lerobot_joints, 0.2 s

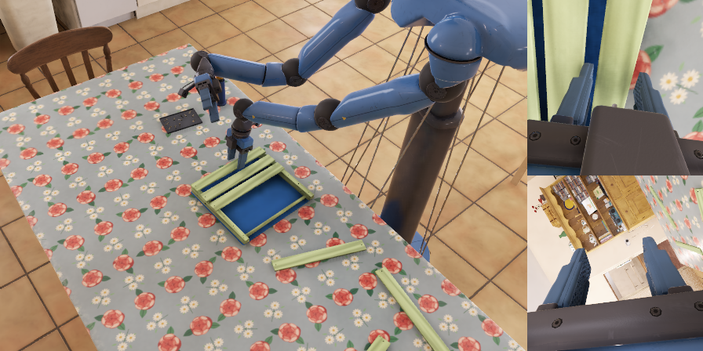R joints 16 30 72 84 -104 -150, 607 -141 327, 7 99 -16, -32 -13 -94, 58. L joints -45 43 33 -10 -73 72, 522 -175 51, 16 7 -98, 41 -91 0, 47. Torso joints 717. Base. Camera 818 1112 1414, -20 -64 -74, -96 27 2
{"right_j1.pos": 15.8, "right_j2.pos": 30.5, "right_j3.pos": 72.5, "right_j4.pos": 84.2, "right_j5.pos": -103.7, "right_j6.pos": -150.5, "right_grip.pos": 62, "left_j1.pos": -45.0, "left_j2.pos": 43.3, "left_j3.pos": 32.8, "left_j4.pos": -9.9, "left_j5.pos": -73.0, "left_j6.pos": 71.5, "left_grip.pos": 50, "t1.pos": 716.9, "forward.pos": 0.0, "left.pos": 0.0, "turn_left.pos": 0.0}

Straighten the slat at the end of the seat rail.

{"right_j1.pos": 15.8, "right_j2.pos": 30.5, "right_j3.pos": 72.5, "right_j4.pos": 84.2, "right_j5.pos": -103.7, "right_j6.pos": -150.5, "right_grip.pos": 62, "left_j1.pos": -45.0, "left_j2.pos": 43.9, "left_j3.pos": 31.1, "left_j4.pos": -9.9, "left_j5.pos": -71.9, "left_j6.pos": 71.7, "left_grip.pos": 50, "t1.pos": 716.9, "forward.pos": 0.1, "left.pos": -0.1, "turn_left.pos": 0.0}
